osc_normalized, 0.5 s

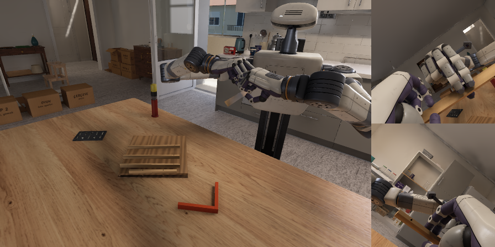R 486 -85 374, 17 69 -70, 17 68 71, 15, tips 15 32 124, 23 62 126, 6 63 125, -10 40 66, -21 39 60. L 551 -98 364, -26 -66 -71, 18 69 -71, 4, tips 19 -34 106, 19 -60 107, 6 -45 62, -10 -43 56, -22 -42 51. Base. Camera 1199 11 564, -82 -38 -43, -42 91 1

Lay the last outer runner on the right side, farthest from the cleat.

[0.000, 0.000, 0.000, 0.000, 0.000, 0.000, 1.00, 0.001, 0.048, 0.000, 0.001, -0.056, 0.002, 0.000, -0.050, 0.001, 0.000, 0.000, 0.000, 0.000, 0.000, 0.000, 0.000, 0.000, 0.000, 0.000, 0.000, 0.000, 1.00, -0.006, 0.001, 0.001, 0.000, 0.000, 0.000, 0.000, 0.000, 0.000, 0.000, 0.000, 0.000, 0.000, 0.000, 0.000, 0.000, 0.000, 0.000]
